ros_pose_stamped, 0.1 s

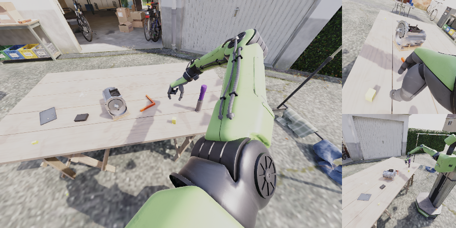R 445 -476 174, -13 26 -96, 85 53 2, 28, tips 15 17 124, 15 76 125, 6 43 74, -10 40 66. Base. Head -48 50. Camera 102 -58 660, 43 -48 -77, -74 -67 0
pose: {position: {x: 0.4449, y: -0.4756, z: 0.1735}, orientation: {x: -0.477, y: -0.866, z: -0.081, w: 0.122}}
gripper: {position: 0.0277}
thumb: {thumb_x: 0.0149, thumb_y: 0.0172, thumb_z: 0.1243}
index: {index_x: 0.0153, index_y: 0.0765, index_z: 0.1251}
middle: {middle_x: 0.0060, middle_y: 0.0434, middle_z: 0.0741}
ring: {ring_x: -0.0098, ring_y: 0.0403, ring_z: 0.0659}
base: {forward: 0.0000, left: 0.0000, turn_left: 0.000}
head: {pan: -0.838, tilt: 0.871}

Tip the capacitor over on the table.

pose: {position: {x: 0.4449, y: -0.4758, z: 0.1663}, orientation: {x: -0.477, y: -0.867, z: -0.082, w: 0.123}}
thumb: {thumb_x: 0.0150, thumb_y: 0.0173, thumb_z: 0.1243}
index: {index_x: 0.0153, index_y: 0.0767, index_z: 0.1252}
middle: {middle_x: 0.0060, middle_y: 0.0434, middle_z: 0.0737}
ring: {ring_x: -0.0098, ring_y: 0.0403, ring_z: 0.0660}
base: {forward: 0.0003, left: 0.0000, turn_left: 0.000}
head: {pan: -0.836, tilt: 0.872}
